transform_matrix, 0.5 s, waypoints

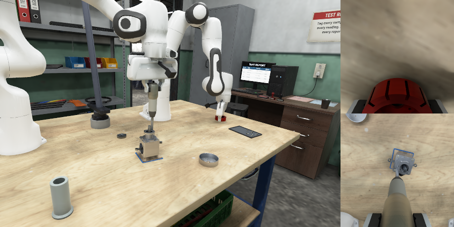R 417 36 267, -1 0 -100, 0 -100 0, 37. L 311 656 19, 0 0 -100, -45 89 0, 68. Camera 1004 -402 389, -71 64 -28, 66 75 5
right matrix: 1.000 -0.001 -0.005 0.417 -0.001 -1.000 0.001 0.036 -0.005 -0.001 -1.000 0.267; gripper: 0.037
left matrix: -0.894 -0.447 -0.002 0.311 -0.447 0.894 -0.003 0.656 0.003 -0.002 -1.000 0.019; gripper: 0.068

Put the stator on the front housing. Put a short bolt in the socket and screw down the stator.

right matrix: 1.000 0.002 -0.002 0.411 0.002 -1.000 0.002 0.029 -0.002 -0.002 -1.000 0.327; gripper: 0.000
left matrix: -0.991 -0.136 0.001 0.349 -0.136 0.991 0.002 0.623 -0.001 0.001 -1.000 0.059; gripper: 0.058
